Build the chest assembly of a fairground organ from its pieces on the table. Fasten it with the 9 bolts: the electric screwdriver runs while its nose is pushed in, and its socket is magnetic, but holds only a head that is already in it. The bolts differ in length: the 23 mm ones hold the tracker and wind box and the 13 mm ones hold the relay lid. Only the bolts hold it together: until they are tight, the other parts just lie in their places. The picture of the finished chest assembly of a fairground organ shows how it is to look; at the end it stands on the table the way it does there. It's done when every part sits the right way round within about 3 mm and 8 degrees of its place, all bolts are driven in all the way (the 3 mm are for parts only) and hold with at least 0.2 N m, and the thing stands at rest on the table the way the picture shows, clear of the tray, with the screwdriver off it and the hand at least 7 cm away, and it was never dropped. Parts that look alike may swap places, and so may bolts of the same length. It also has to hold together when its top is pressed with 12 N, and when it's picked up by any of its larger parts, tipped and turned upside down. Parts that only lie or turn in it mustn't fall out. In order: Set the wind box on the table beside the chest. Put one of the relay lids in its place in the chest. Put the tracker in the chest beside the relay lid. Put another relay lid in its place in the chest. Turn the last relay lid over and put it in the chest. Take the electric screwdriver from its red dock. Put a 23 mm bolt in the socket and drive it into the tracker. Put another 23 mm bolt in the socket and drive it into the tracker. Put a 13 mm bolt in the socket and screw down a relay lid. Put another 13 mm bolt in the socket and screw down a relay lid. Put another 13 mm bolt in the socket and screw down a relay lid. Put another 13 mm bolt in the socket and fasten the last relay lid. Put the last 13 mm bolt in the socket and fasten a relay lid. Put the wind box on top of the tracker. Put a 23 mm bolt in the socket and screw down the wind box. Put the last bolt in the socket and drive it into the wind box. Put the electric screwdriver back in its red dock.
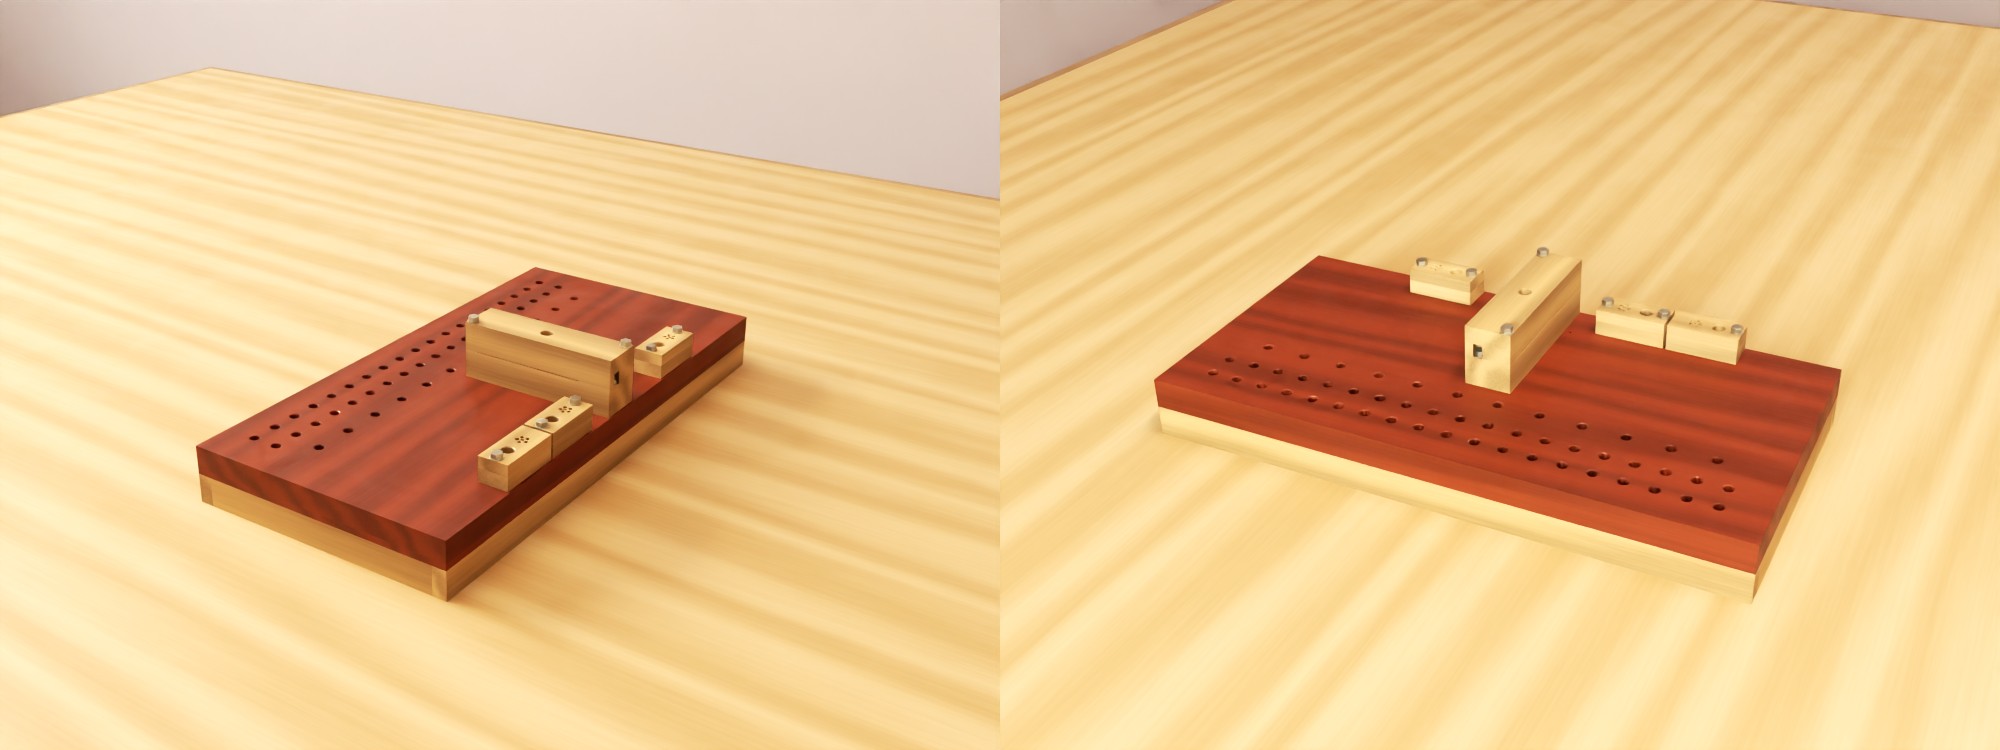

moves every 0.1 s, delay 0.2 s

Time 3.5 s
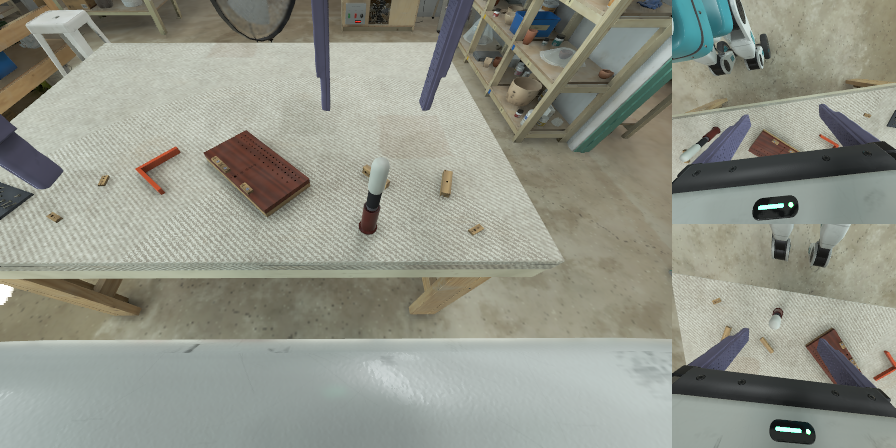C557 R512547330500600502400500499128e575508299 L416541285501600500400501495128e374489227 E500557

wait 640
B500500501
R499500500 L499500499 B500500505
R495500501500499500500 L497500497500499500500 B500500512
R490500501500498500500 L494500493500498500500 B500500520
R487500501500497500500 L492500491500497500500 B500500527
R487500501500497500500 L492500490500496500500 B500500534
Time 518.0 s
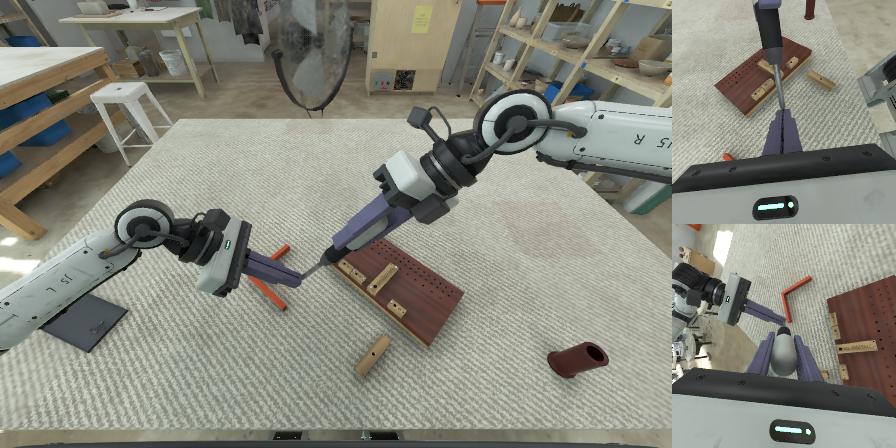C548 R503581311437577494571561534034e613527280 L482610308570571506510498401002e380576253 E500548

hold
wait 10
R499501500
R498502500
R496503500
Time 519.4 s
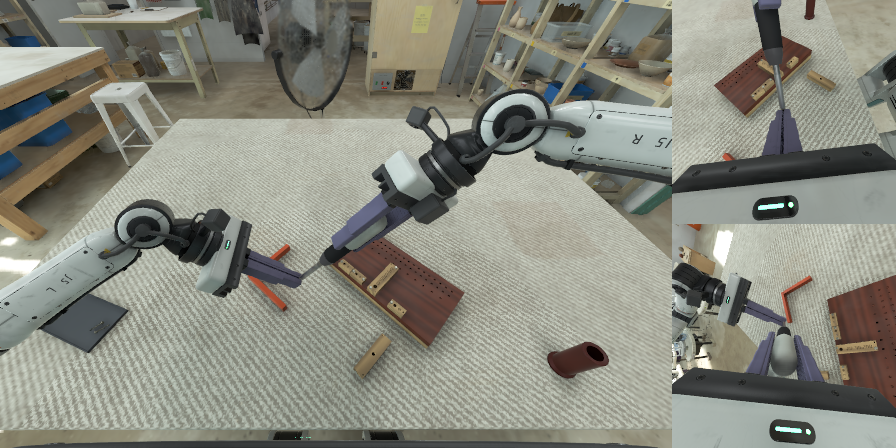C548 R502581311437577494571561534034e613527281 L482610308570571506511498401002e380576253 E500548

R495504500
R495504500
R496504500
hold
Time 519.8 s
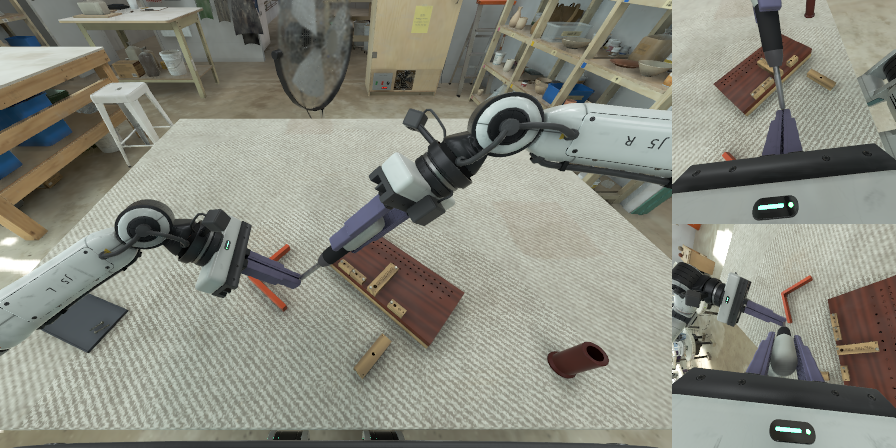C548 R501582311437577493571561534034e612527281 L481610308570572506511497401002e380576253 E500548

R498502499
R499500499
R501498499
R502498500
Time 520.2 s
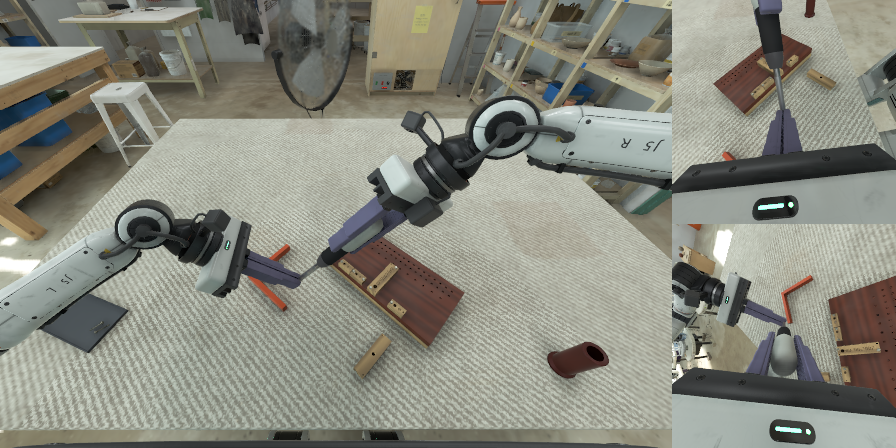C548 R501582311437577494571561534034e612527282 L481610308569572506511497401001e380576253 E500548

R502498500
hold
hold
hold
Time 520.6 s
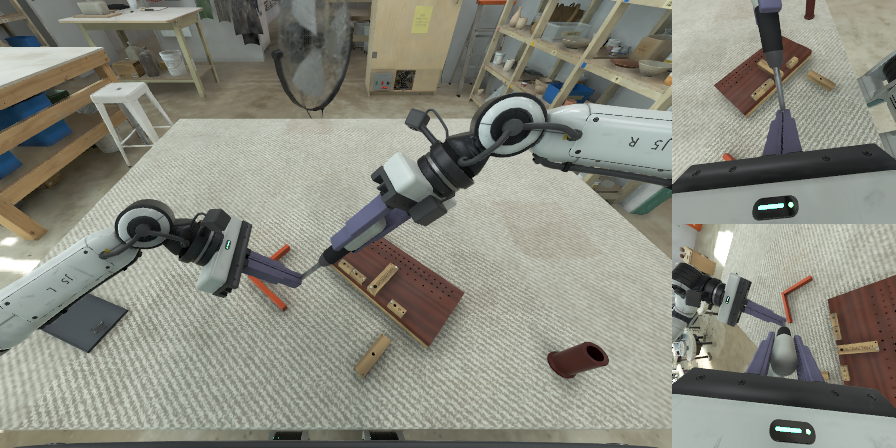C548 R502581311436577494571562534034e612527281 L482610308570571506510498401001e380576253 E500548

hold
hold
hold
hold
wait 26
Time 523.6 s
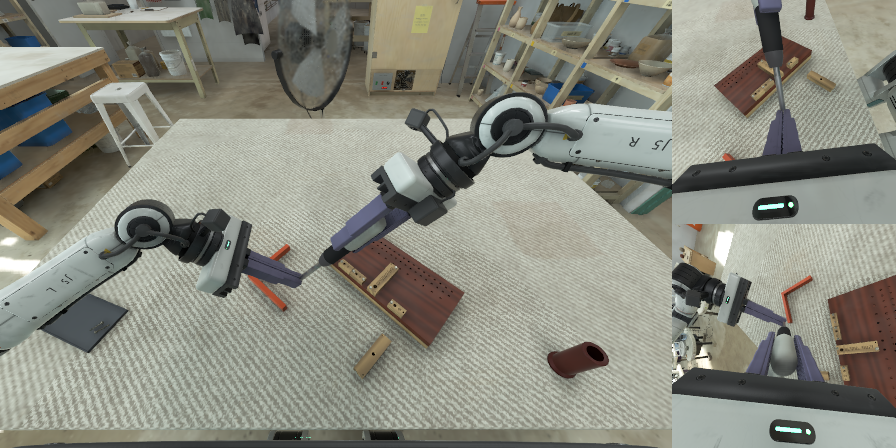C548 R502581311436577494571562534034e613527281 L482610308570571506511498401001e380576253 E500548

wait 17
L501500500500500500515
hold
L500500500
hold
hold
R501498500 L498499500
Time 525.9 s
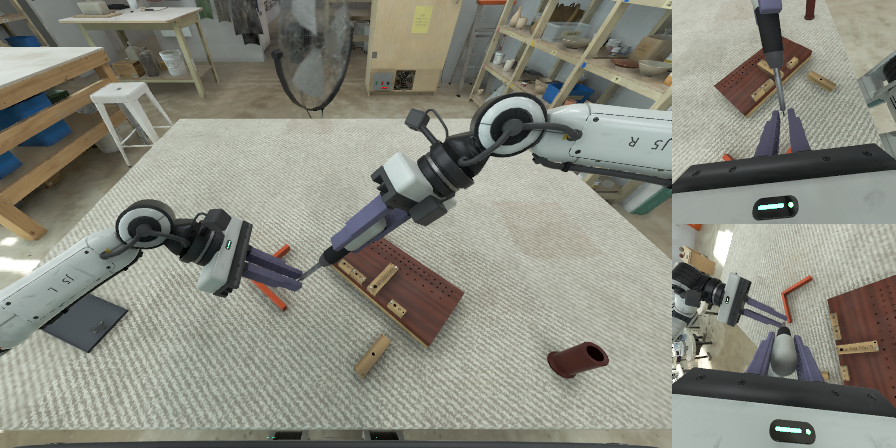C548 R502581311437577494571561534034e612527281 L482610308570571506510498401016e380576253 E500548

R502497500 L495496500
R503495501 L491492499
R504494500 L488489499
R508494499500501497500 L486486500
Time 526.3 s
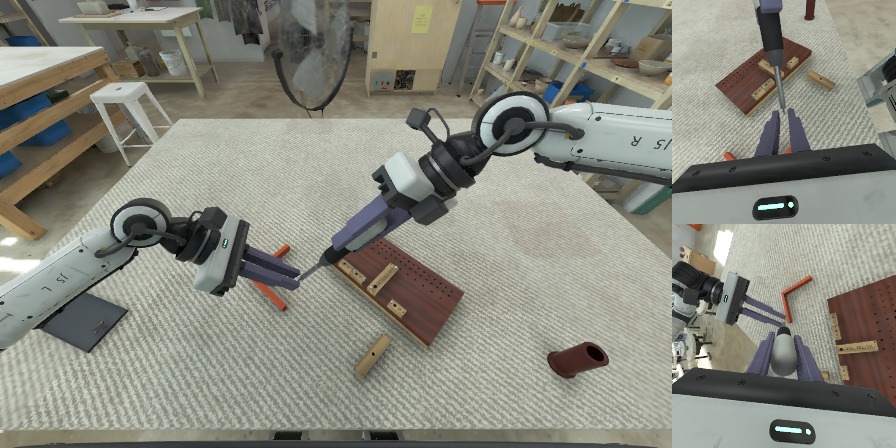C548 R502581311437577494571561534034e613527281 L481608308570571506511498401016e379576252 E500548

R514496496500500493500e501486497 L485484500
R523499492501500486500 L486485499
R532501488501500480500 L488488499
R540504485501500475500 L491493499
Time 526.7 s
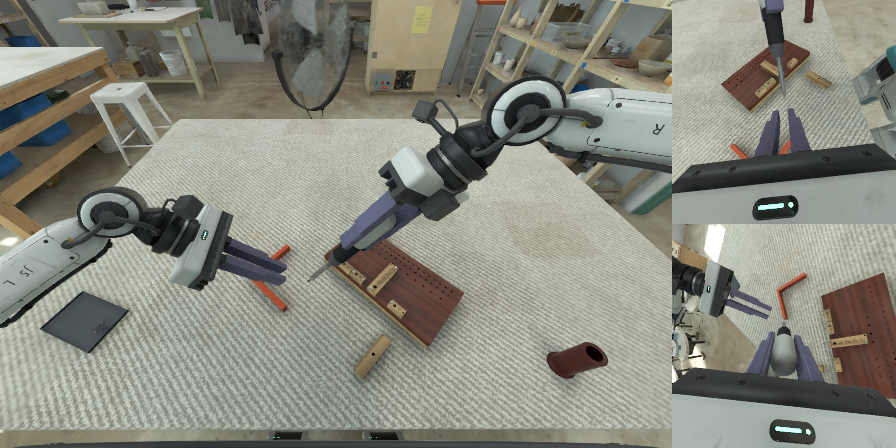C548 R507580310443582494576555534034e613525279 L474603308570571506511498401016e376572250 E500548

R544505484502500472500 L495496500
R543506485502500473500 L498498500
R537507487501500477500
R527509490500500483500
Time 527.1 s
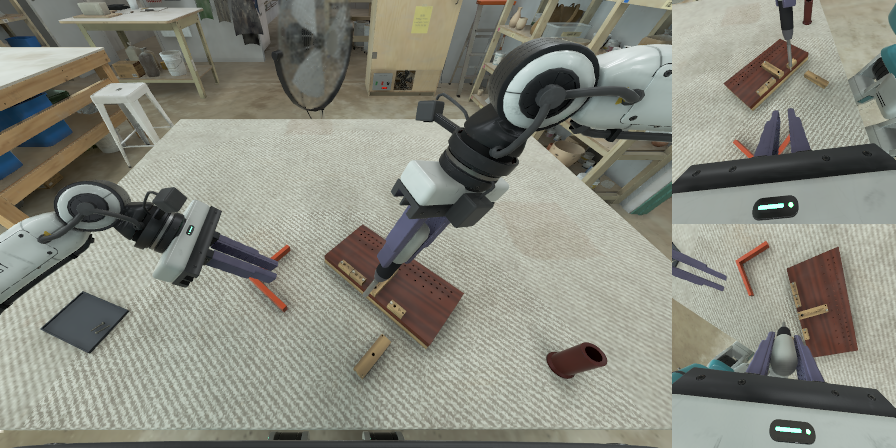C548 R525582304478597497591522535034e611514279 L471600307570571506510498401016e374569249 E500548

R516509494500500489500e491492504
R507508497
R501506499500500498500
hold
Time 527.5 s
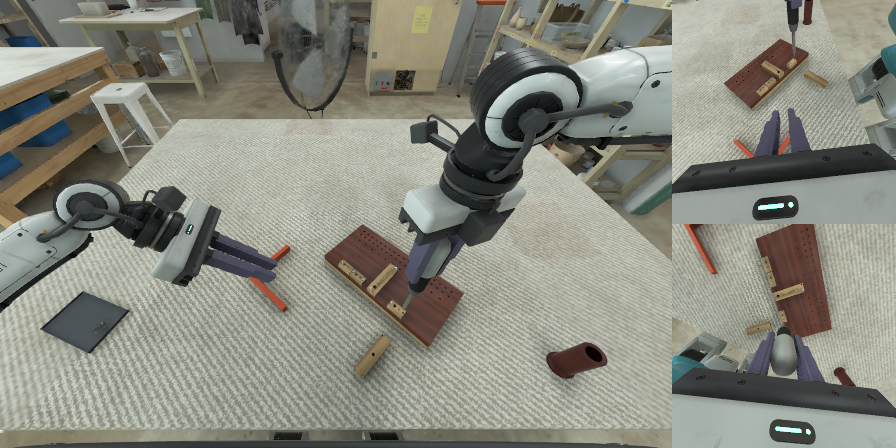C548 R535586300500600498594501535034e607509280 L471600307570571506511498401016e374568249 E500548

hold
hold
hold
hold
hold
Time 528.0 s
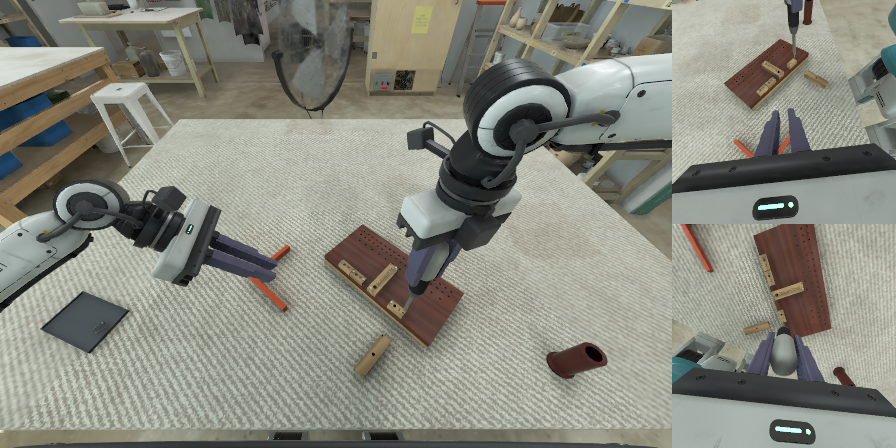C548 R535587300501600498594500535034e606509281 L471600307570571506511498401016e374568249 E500548

hold
hold
hold
hold
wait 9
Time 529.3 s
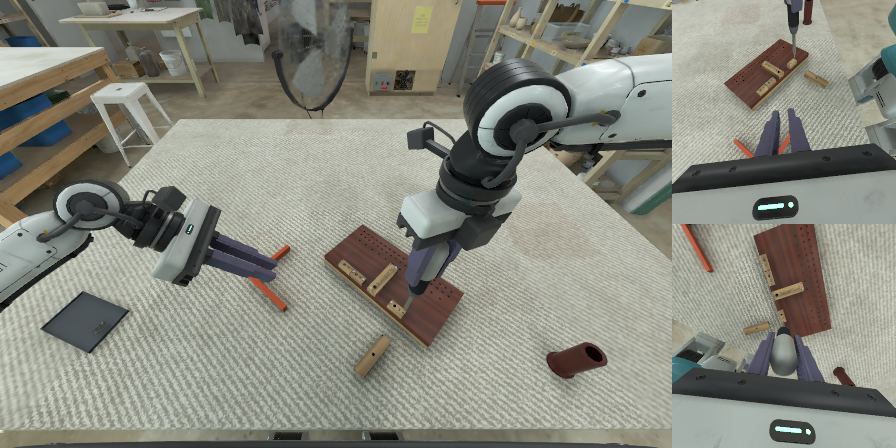C548 R535587300501600498594500535034e606509281 L471600307570571506511498401016e374569249 E500548

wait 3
R500500500
R500502500
R500503500
R500503499
R500503499
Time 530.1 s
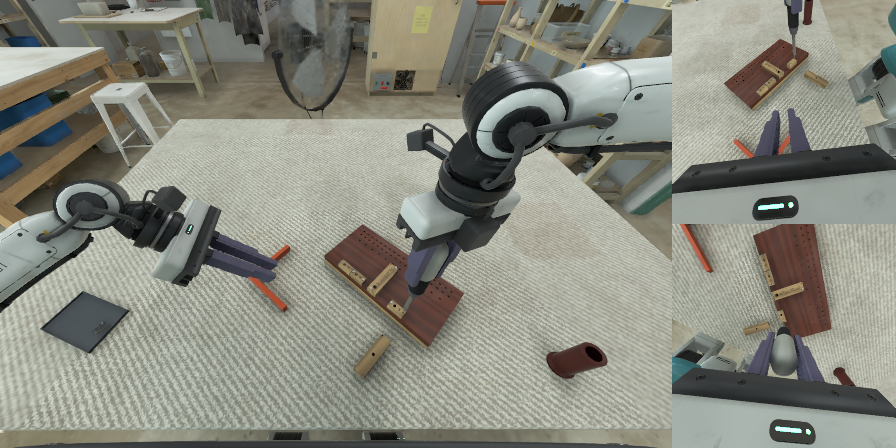C548 R535588300501600498594500535034e606509281 L471600307570571506511498401016e374569249 E500548

R500503500
R499503500
R499503500
hold
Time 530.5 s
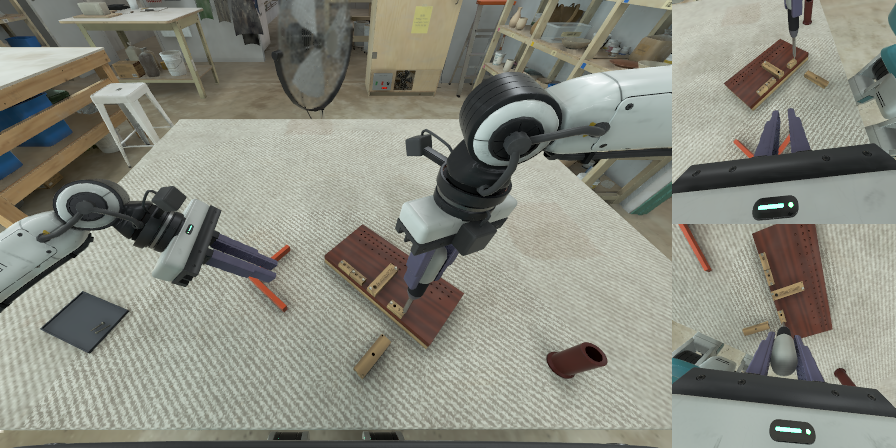C548 R535590300501600498594500535034e606510281 L471600307570571506511498401016e374569249 E500548

hold
R500502500
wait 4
R500501501
R499498501
R499497501
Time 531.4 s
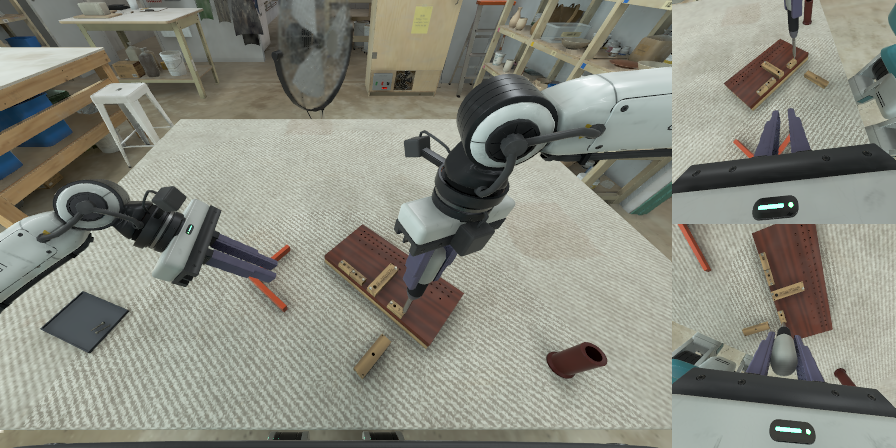C547 R535590300501600498594499535034e606510282 L471600308570571506511498401016e374569249 E500548

R499497500
hold
R500500500
R500503500
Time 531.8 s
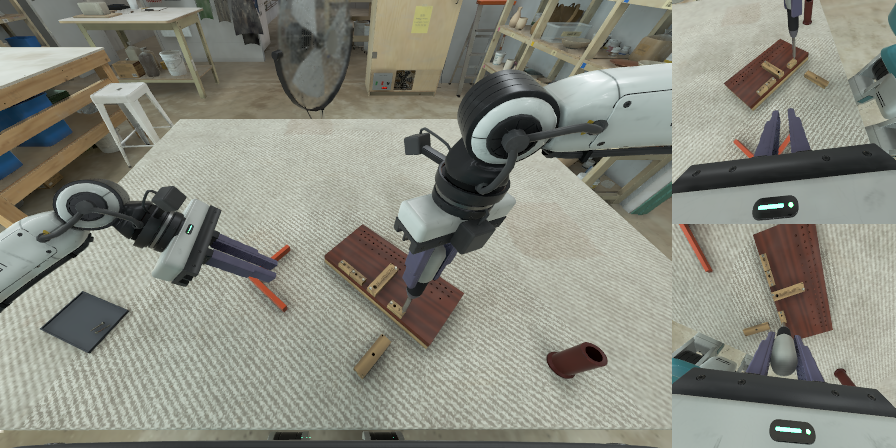C548 R534589300501600498594500535034e606510282 L471600307570571506511498401016e374569249 E500548

R500504500
R500503500
R500503500
hold
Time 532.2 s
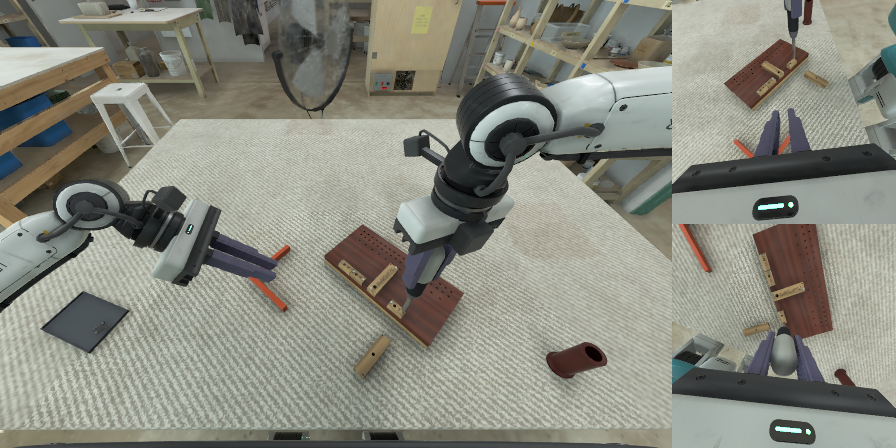C547 R534590301501600498594500535034e606510282 L471600308570571506511498401016e374569249 E500548

hold
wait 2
R500501500
R500498500
R500497500
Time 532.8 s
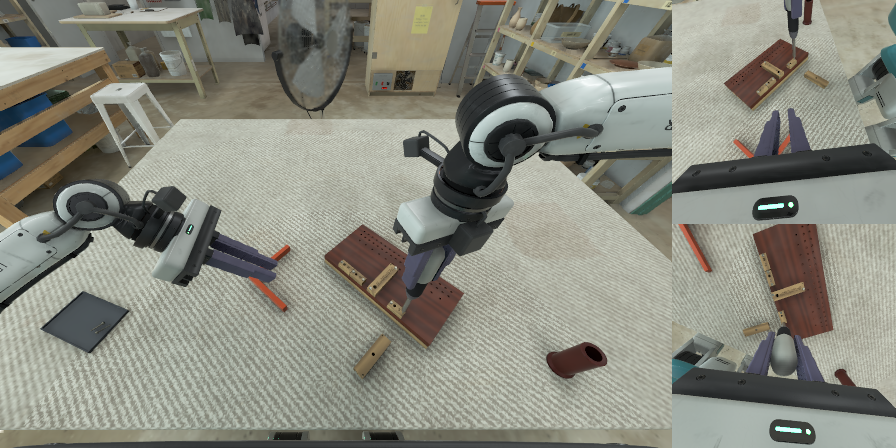C547 R534590300501600498594500535034e606511282 L471600308570571506511498401016e374569249 E500548

R500497500
hold
R500501500
R501503500
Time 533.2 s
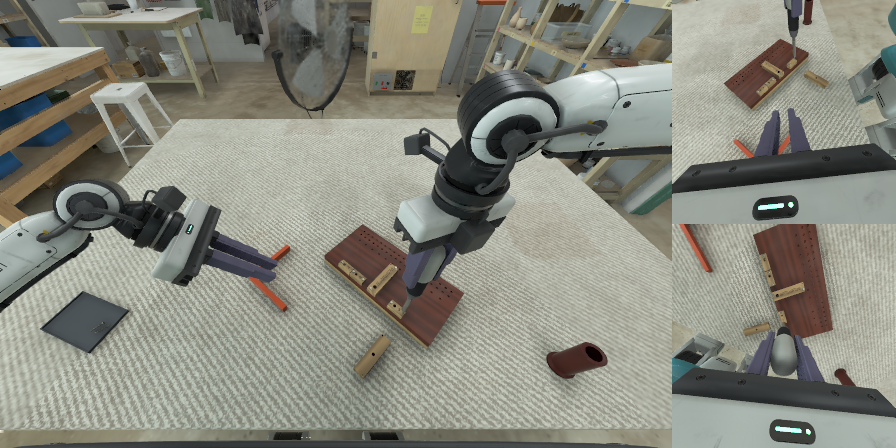C548 R534589300501600498594500535034e606510282 L471600307570571506511498401016e374568249 E500548

R501503499
R500503499
hold
R500502500500500500500
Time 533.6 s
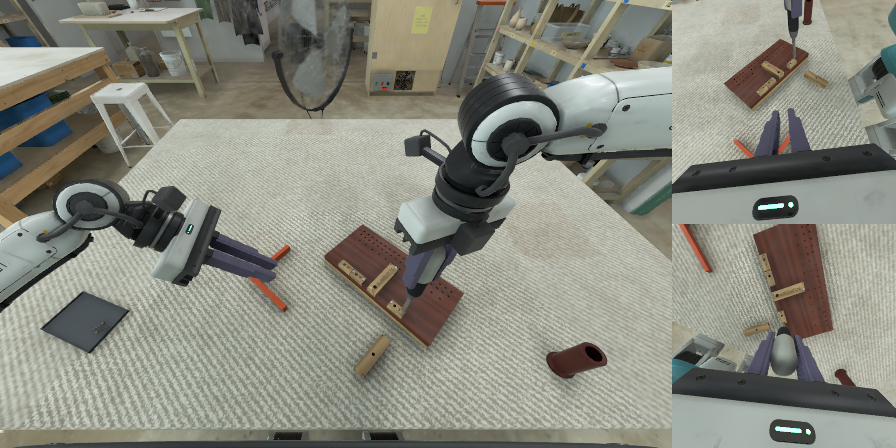C547 R534590300501600498594500535034e606511282 L471600308570571506510498401016e374569249 E500548

hold
hold
hold
hold
R500500500
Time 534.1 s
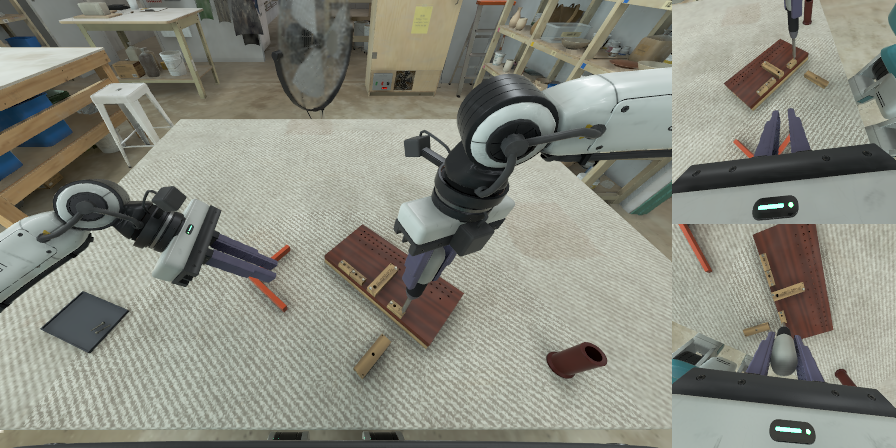C547 R534590300501600498594500535034e606511282 L471600308570571506511498401016e374569249 E500548

R500499500
R500497499
R500495499
R500494500
hold
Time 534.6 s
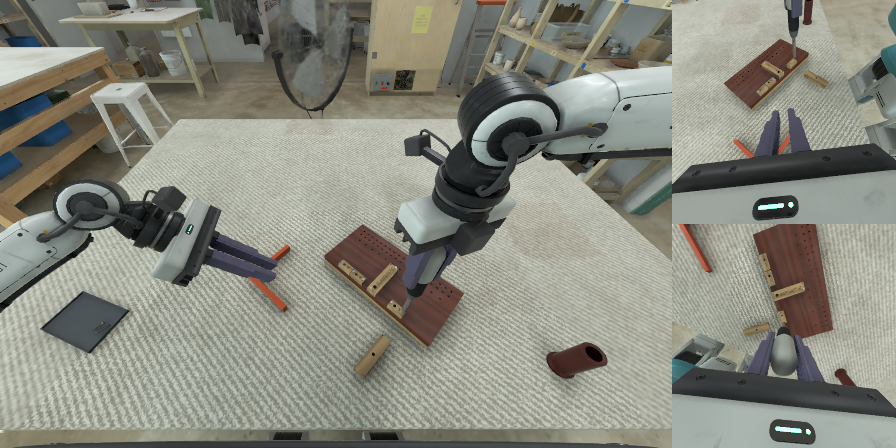C548 R534589300501600498594500535034e606510282 L471600307570571506511498401016e374569249 E500548

hold
hold
hold
hold
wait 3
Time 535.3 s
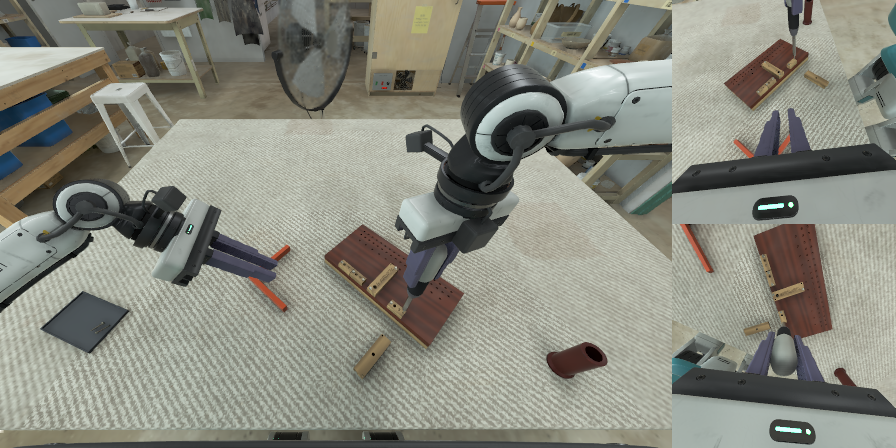C548 R534588300501600498594500535034e606510281 L471600307570571506511498401016e374568249 E500548

hold
hold
hold
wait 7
R500500499
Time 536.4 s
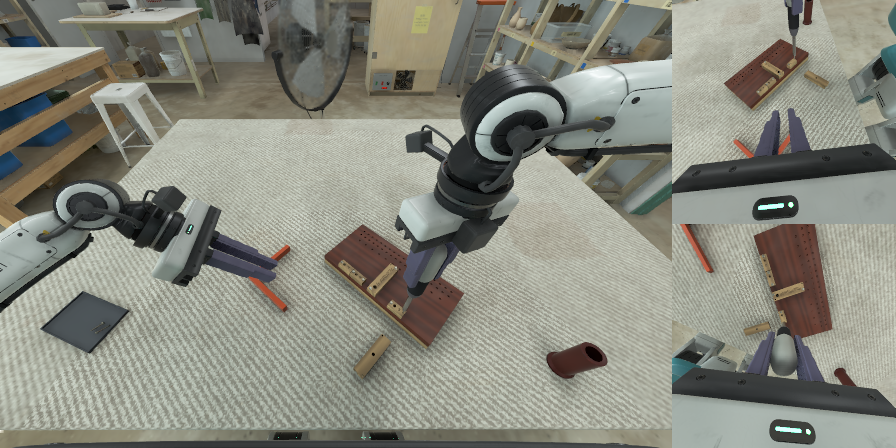C548 R534588300501600498594500535034e606510281 L471600307570571506511498401016e374569249 E500548

R500502499
R500503500
R501502500
R501502500
R500502500
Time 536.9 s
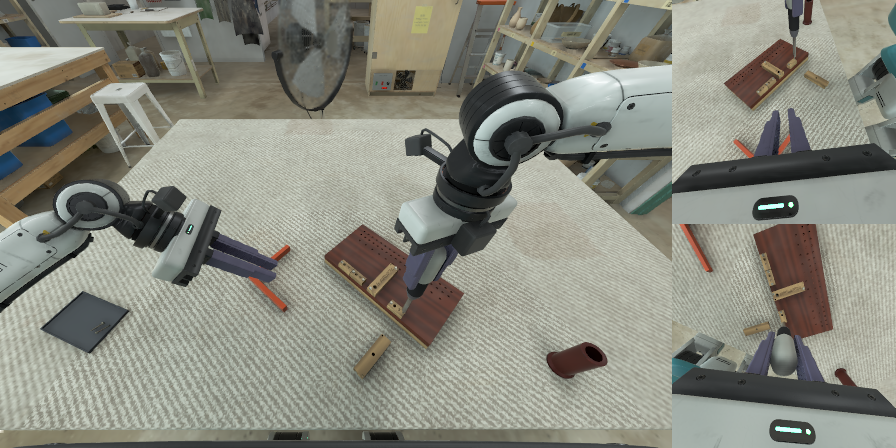C548 R534589300501600498594500535034e606510281 L471600307570571506511498401016e374569249 E500548

R500501500
R500500500
hold
hold
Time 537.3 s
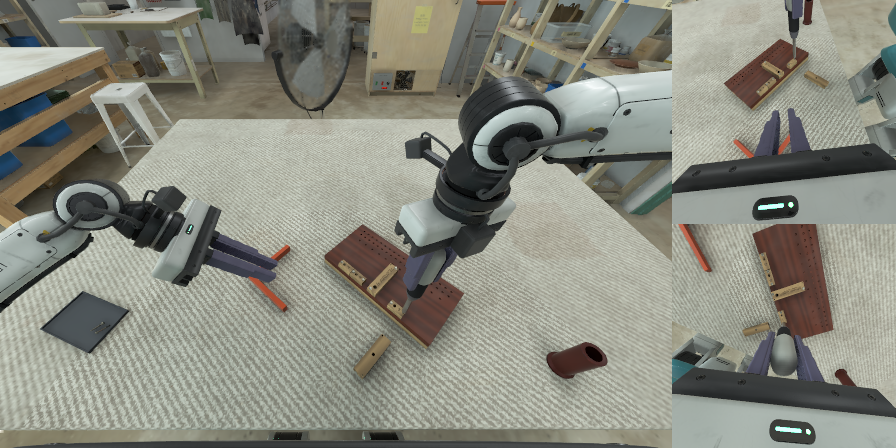C548 R535590300501600498594500535034e607511282 L471600307570571506511498401016e374569249 E500548

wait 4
R500500500 L503501501500499499503
R500501500 L508501503
R500502500 L517503507500499500492
R500504500 L526506512500499500500
R500505500 L533508514501498499488
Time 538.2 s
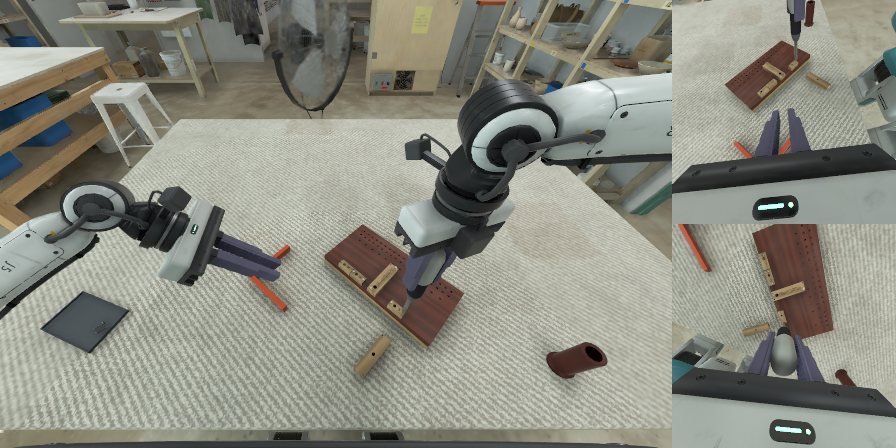C548 R535591300501600498594500535034e607511282 L474600309571570506512498401018e374570250 E500548

R500504500 L536509515501498499500
L538510516500498499500
L539510517500497499500
L539509517501497499500
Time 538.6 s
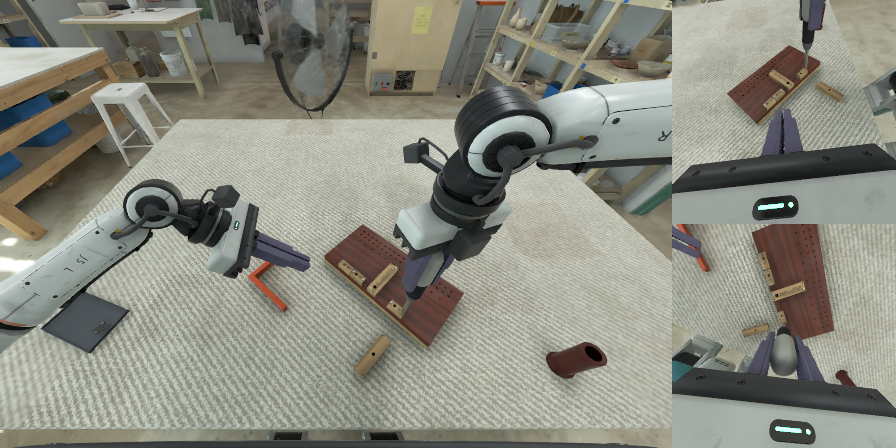C547 R534592300501600499594500535034e606512282 L488604315571570508514498401003e384577259 E500548

L538508516501497499500
L537508516501497499500
L537509516
L536509516500498499500
